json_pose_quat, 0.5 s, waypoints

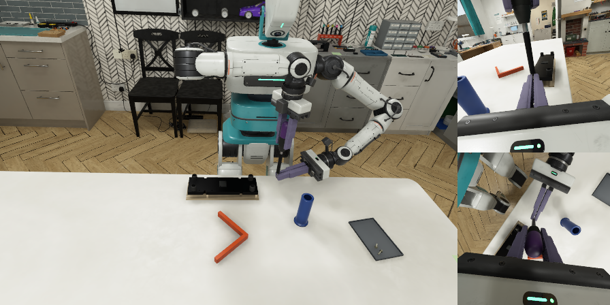R 347 25 223, 1 0 -100, 88 48 1, 31. L 346 34 77, 26 -95 -17, -97 -26 -1, 3. Base. Camera 1098 -203 718, -81 5 -58, 3 100 4
{"right": {"position": [0.347, 0.025, 0.223], "rotation": [0.003, 0.510, 0.860, 0.003], "gripper": 0.031}, "left": {"position": [0.346, 0.034, 0.077], "rotation": [0.389, 0.605, -0.468, 0.513], "gripper": 0.003}, "base": [0.000, 0.000, 0.000]}

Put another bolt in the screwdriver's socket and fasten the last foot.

{"right": {"position": [0.346, 0.025, 0.223], "rotation": [0.000, 0.492, 0.870, 0.001], "gripper": 0.021}, "left": {"rotation": [0.390, 0.605, -0.467, 0.513], "gripper": 0.000}}
